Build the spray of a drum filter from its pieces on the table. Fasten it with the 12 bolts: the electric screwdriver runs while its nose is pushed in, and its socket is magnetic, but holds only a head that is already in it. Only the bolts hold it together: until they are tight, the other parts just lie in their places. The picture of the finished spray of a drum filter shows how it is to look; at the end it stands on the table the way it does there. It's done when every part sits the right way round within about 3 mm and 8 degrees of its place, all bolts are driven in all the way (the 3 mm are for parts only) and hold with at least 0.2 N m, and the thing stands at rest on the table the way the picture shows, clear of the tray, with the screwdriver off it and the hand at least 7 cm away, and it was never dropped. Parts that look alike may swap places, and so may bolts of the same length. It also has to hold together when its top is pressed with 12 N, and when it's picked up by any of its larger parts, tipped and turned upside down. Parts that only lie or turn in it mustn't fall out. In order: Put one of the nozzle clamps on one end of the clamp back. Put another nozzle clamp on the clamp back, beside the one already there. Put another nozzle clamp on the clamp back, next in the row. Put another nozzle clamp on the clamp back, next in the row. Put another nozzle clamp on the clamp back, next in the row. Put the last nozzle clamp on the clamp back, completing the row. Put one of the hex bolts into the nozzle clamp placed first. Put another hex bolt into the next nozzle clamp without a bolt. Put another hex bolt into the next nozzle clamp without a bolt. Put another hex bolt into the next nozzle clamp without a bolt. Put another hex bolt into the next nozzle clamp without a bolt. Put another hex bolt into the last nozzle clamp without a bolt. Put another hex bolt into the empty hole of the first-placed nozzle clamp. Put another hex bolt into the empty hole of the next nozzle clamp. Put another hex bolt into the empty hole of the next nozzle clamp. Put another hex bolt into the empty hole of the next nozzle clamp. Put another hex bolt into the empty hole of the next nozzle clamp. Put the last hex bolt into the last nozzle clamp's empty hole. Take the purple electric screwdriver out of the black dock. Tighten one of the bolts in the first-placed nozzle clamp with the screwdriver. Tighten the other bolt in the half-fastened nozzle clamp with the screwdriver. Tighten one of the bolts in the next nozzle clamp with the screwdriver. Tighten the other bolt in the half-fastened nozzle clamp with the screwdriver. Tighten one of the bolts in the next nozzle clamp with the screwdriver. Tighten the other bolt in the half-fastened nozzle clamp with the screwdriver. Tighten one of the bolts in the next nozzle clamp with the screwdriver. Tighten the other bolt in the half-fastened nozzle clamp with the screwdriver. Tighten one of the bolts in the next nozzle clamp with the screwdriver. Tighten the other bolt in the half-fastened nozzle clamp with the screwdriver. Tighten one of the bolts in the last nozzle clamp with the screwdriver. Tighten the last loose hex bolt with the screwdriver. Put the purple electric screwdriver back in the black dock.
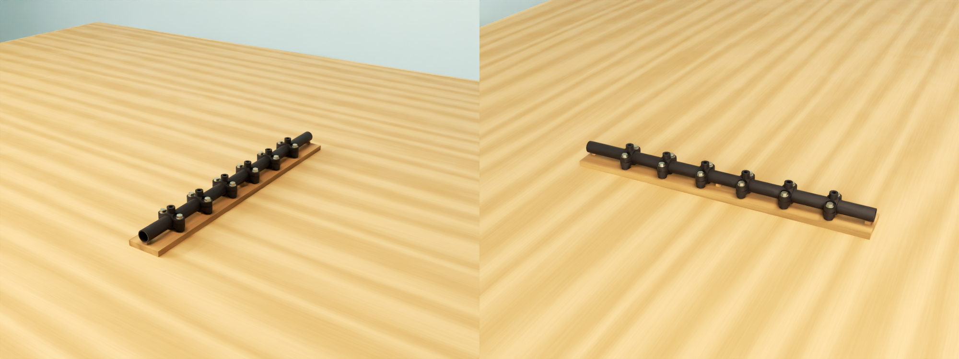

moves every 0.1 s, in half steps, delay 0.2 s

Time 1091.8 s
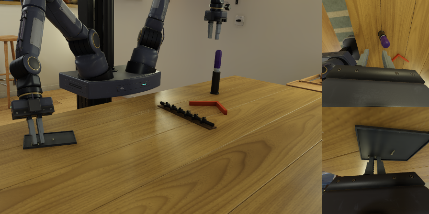C518 R420599453527586457585500553008e397492531 L568534640499600500559501420039e509461689

hold
R501496502
R502496503
R503496508
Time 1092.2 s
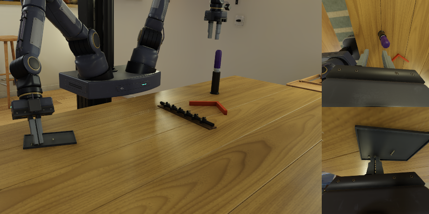C518 R420599453527586457585500553002e397491531 L568534640499600500559501420039e509461689

R505498509500500500514
R505498506500500500509
hold
hold
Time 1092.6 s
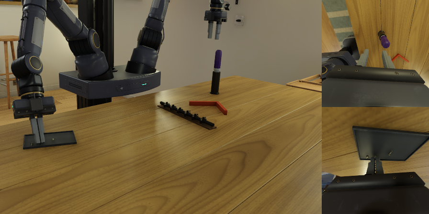C518 R421599454527587458585500553010e397491531 L568534640499600500559501420039e509461689

hold
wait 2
R498498504
R495498509
R494498512
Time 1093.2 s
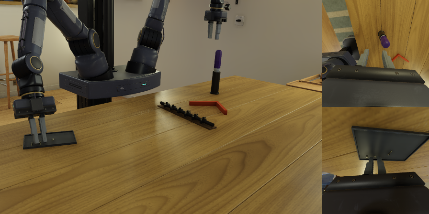C518 R421599454527587458585500553011e397491532 L568534640499600500559501420039e509461689

R495500509
hold
hold
R500498503
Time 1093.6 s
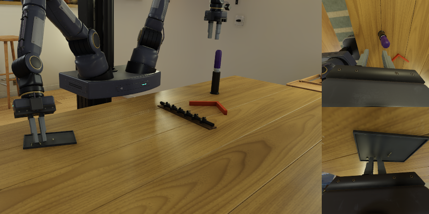C518 R420599456527587457585500553011e396490532 L568534640499600500559501420039e509461689

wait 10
R500498503500500500489
hold
hold
hold
hold
hold
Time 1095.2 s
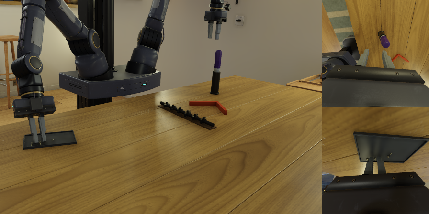C518 R420600456527587458585500553007e396490532 L568534640499600500559501420039e509461689

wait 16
R500490503
R500482503
R506472508
R517468515501498502500
